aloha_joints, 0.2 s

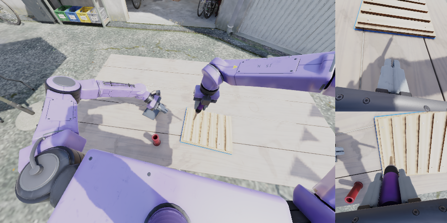R joints 132 22 50 109 104 72 40, 445 -73 1002, 1 0 -100, 7 -100 0, 30. L joints 88 46 55 88 -9 -49 90, 483 116 822, -11 -76 -64, -99 13 1, 4. Torso joints 767. Base. Camera 115 15 1467, 49 11 -86, 22 -97 0
[1.528, 0.794, 0.959, 1.533, -0.154, -0.862, 1.563, 0.04, 2.310, 0.384, 0.864, 1.902, 1.816, 1.260, 0.693, 0.32, 0.767, 0.000, 0.000, 0.000]

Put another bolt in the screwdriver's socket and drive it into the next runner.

[1.924, 0.667, 0.538, 1.758, -0.500, -0.544, 1.979, 0.07, 2.399, 0.571, 0.745, 2.089, 1.747, 1.226, 0.674, 0.22, 0.768, 0.000, 0.000, 0.000]
